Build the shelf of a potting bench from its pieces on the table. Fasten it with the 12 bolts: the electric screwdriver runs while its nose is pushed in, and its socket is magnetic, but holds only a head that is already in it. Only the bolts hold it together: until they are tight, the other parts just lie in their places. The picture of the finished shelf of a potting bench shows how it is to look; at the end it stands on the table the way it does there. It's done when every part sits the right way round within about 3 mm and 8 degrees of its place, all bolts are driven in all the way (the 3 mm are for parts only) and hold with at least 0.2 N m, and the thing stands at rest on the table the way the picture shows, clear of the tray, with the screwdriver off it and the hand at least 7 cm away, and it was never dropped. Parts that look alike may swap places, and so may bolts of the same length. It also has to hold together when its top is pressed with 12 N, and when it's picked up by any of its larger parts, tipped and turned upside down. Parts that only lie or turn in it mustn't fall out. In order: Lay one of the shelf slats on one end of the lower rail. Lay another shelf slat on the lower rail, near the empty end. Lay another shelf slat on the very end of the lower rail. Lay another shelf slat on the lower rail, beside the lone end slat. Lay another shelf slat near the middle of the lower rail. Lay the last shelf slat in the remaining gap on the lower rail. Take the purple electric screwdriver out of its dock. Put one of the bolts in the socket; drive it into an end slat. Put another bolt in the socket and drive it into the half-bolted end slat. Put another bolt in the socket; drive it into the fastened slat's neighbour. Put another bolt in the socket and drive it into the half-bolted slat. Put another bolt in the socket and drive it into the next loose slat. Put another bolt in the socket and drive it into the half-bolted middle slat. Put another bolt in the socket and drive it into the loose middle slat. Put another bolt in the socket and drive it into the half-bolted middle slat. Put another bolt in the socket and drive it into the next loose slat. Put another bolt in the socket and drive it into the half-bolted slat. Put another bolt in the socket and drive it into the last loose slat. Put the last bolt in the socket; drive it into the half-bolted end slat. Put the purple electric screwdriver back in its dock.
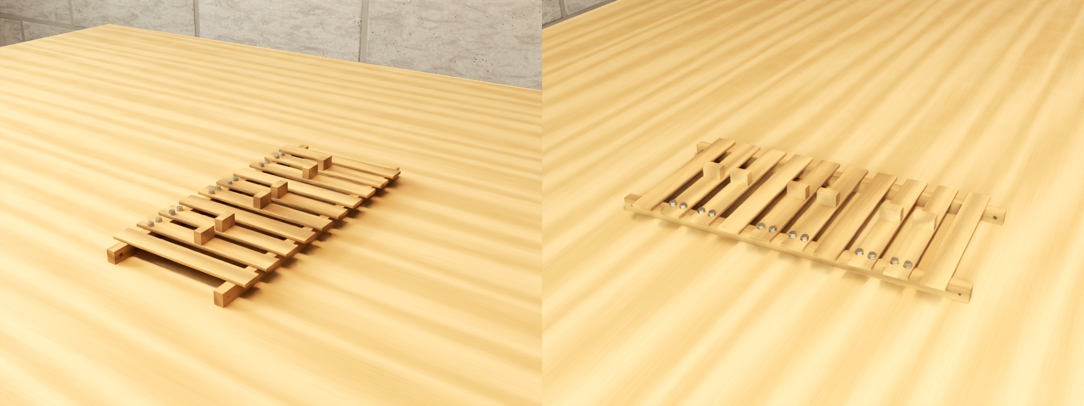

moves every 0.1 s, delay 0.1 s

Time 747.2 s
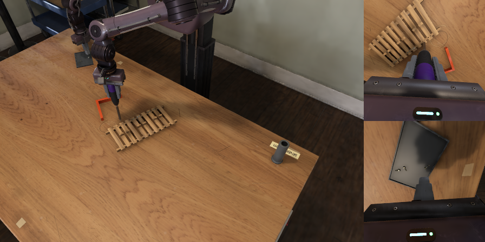C548 R367729589505600496565500576000e401609634 L432692458500600500401500514031e502593451

hold
hold
hold
hold
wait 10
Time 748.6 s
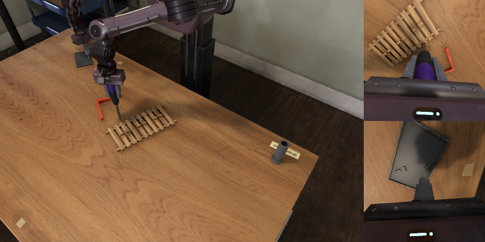C548 R367729589505600496565500576000e401609634 L432692458500600500401500514031e502593451

hold
hold
hold
hold
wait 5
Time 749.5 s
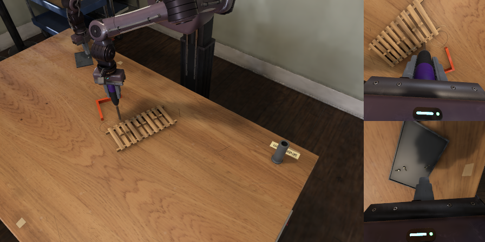C548 R367729589505600496565500576000e401609634 L432692458500600500401500514031e502593451

hold
hold
hold
hold
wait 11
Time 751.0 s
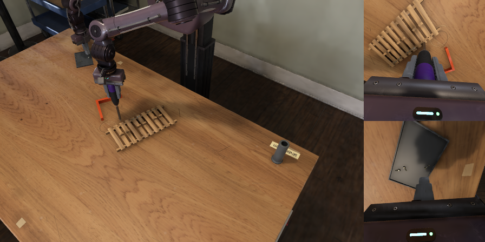C548 R367729589505600496565500576000e401609634 L432692458500600500401500514031e502593451

R500501501 L502501499
R500503502501500502500 L502504499
R499507503502500503500 L501506499
R498511503503499504500 L501507499
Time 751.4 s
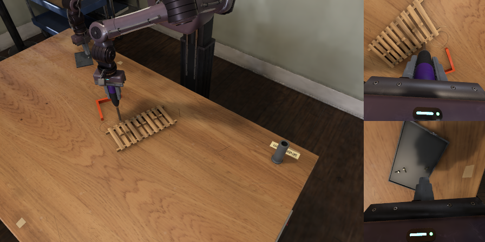C548 R367731590503600497565500576000e400609634 L432693457500600500401500514031e501593451

R498512503 L501507499
R499510502501500502500 L501506500
R500507501501500501500 L502504500
R501505501 L502503500
